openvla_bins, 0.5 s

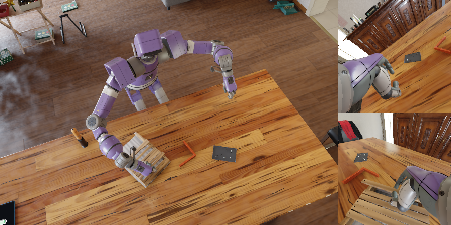R -102 325 1634, 34 7 94, 75 58 -32, 3, tips 18 33 106, 18 58 108, 6 45 63, -10 43 56. L 359 -108 1668, 8 53 84, -33 -78 52, 13, tips 17 -27 106, 18 -67 108, 7 -44 74, -10 -40 66. Base. Camera 2397, -7 -53 -84

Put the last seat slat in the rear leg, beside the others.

132 134 142 125 125 124 1 128 128 128 128 128 128 128 128 128 128 128 128 128 128 128 128 128 128 34 128 128 128 128 128 128 128 128 128 128 128 128 128 128 128
